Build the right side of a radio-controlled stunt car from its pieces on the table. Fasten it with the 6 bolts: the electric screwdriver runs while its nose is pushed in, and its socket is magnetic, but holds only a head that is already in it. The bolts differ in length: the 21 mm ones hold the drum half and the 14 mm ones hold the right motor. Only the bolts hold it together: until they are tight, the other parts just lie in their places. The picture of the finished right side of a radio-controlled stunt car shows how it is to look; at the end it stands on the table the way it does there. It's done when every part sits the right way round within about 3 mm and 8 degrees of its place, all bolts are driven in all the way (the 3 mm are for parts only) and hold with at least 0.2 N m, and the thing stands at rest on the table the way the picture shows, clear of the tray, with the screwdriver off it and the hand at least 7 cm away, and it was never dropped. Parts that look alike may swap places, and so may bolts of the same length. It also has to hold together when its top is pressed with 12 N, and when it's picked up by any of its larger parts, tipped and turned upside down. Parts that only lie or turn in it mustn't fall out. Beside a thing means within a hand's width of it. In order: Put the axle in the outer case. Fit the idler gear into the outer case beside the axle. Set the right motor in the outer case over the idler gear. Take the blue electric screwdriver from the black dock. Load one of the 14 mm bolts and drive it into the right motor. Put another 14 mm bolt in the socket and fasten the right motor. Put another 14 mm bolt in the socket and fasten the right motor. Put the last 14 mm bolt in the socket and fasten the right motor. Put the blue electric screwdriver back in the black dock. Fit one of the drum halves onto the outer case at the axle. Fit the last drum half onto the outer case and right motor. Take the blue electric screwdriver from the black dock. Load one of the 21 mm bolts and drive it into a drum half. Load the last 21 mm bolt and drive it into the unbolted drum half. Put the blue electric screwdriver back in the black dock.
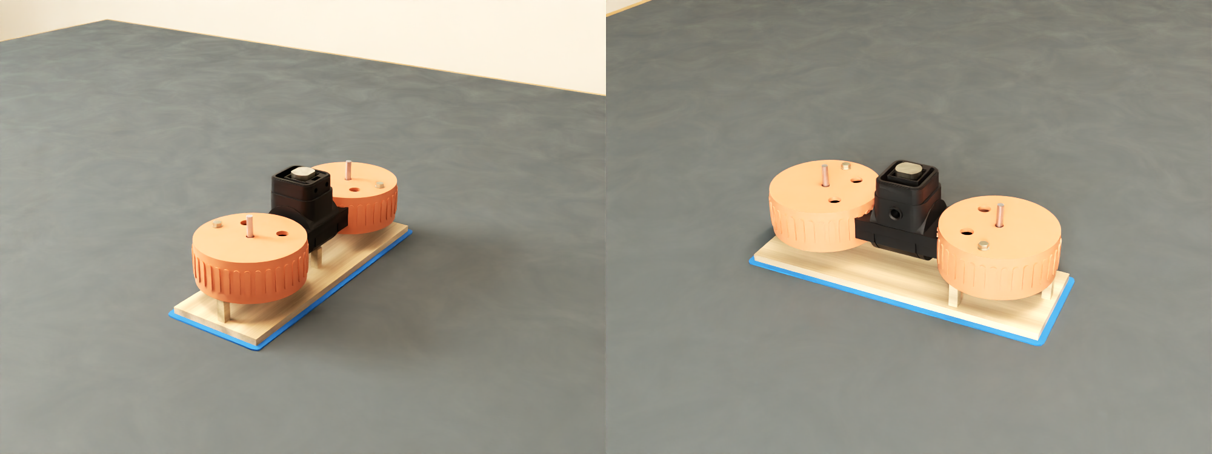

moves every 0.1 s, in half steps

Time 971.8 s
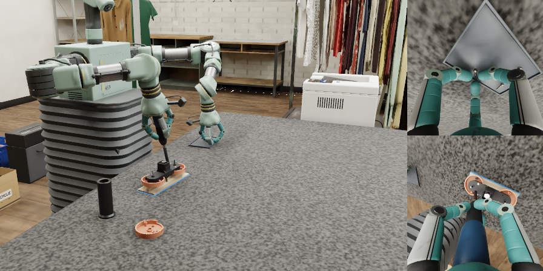C517 R467592566516595528437532429020t500482645i515498643m492520644e390542530 L509633666512599505424506565012t500514633i512493632m488493633e506543727

Lt500495500i496502501m505502500
Lt500495500i496503500m504503500
L500498504t500495500i496503500m504503500
Lt500495500i496503500m504503500
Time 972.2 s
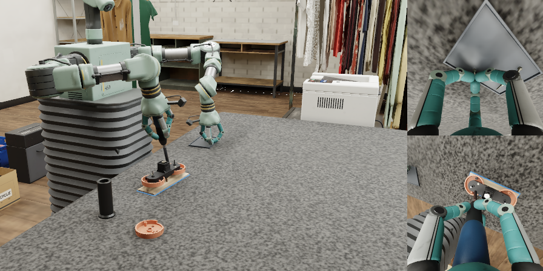C517 R467592566516595528437532429020t500482645i515498643m492520644e390542530 L509633666512599505424506565001t500508633i507495632m492496633e506543727

Rm521473480 Lt500499498i499501499m502501498
L498500502t500497497i497502497m504502496
Li497502496
Lt500495497i495503497m506503496
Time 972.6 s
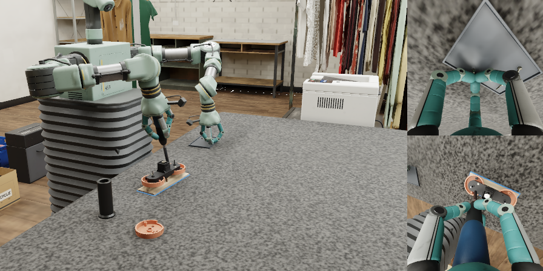C517 R467592566516595528437532429020t500482645i515498643m492520644e390542530 L509633666512599505424506565000t500508633i506496632m493496633e506543727

hold
hold
hold
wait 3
Ri473495483
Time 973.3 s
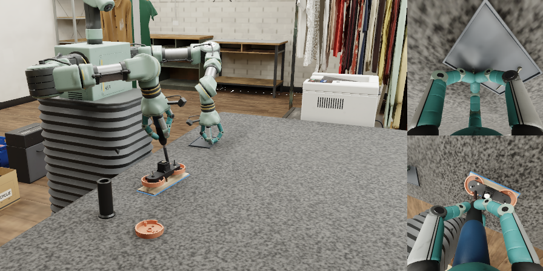C517 R467592566516595528437532429020t500482645i515498643m492520644e390542530 L509633666512599505424506565000t500507633i506496632m494496632e506543727

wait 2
Le501490492
R498494502
R498492502 L500496502
R498482502 L498492502
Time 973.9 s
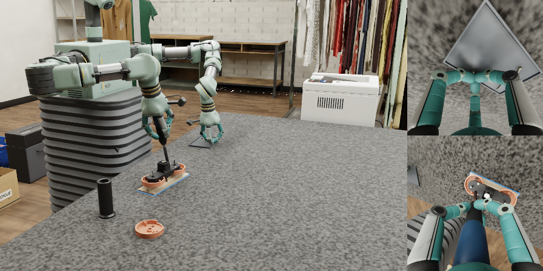C517 R467592566516595528437532429020t500482645i515498643m492520644e390540530 L509633666512599505424506565000t500507633i506496632m494496632e506541726

R498466502 L498482502
R498446502 L498472502
R498432502m521472480 L498466502
R498430502 L498468502
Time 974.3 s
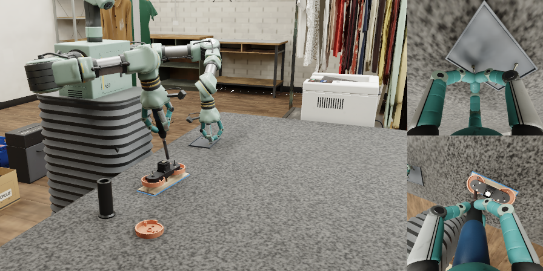C517 R467585566516595528437532429020t500482645i515498643m492520644e390538530 L509629666512599505424506565000t500507633i506496632m494496632e506539726

R498438502 L498472502
R498456502 L498480502
R498472502
hold
